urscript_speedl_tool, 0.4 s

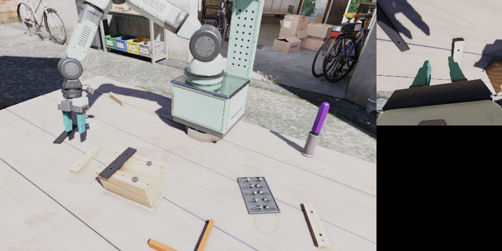R -415 502 759, -5 97 -24, 98 0 -20, 44. Camera 596, 1 53 85, 100 -2 0

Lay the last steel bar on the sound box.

speedl(in_tool([0.128, -0.175, 0.049, -0.03, 0.37, -0.15]), a=5)
rq_move(135)
